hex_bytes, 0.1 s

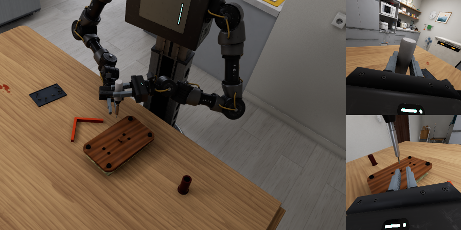R -72 1113 1001, 20 15 -97, -97 -8 -21, 16. L -67 947 957, -96 3 -28, -28 0 96, 30. Base. Camera 1250, 13 73 67, 99 -17 0

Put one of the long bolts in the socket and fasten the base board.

7928827718547A76BCDB17B47DF7DC81C8017FEFFF800800800
